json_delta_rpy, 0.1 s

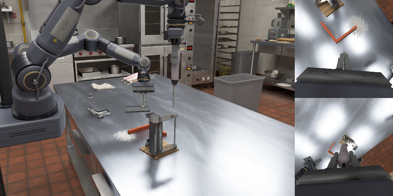R 567 -314 374, 0 0 -100, -63 -78 0, 35. L 579 1 95, -23 -40 -89, -84 55 -3, 2. Base. Camera 33 -1149 529, 43 86 -30, 89 -45 0

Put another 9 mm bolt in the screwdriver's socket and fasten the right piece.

{"right": {"position": {"x": -8.6, "y": 18.4, "z": -0.7}, "rotation": {"roll": 0.0, "pitch": 0.1, "yaw": -0.9}, "grip": 0.00}, "left": {"position": {"x": -8.7, "y": -16.8, "z": 4.7}, "rotation": {"roll": -3.3, "pitch": 2.3, "yaw": 0.3}, "grip": 0.00}}
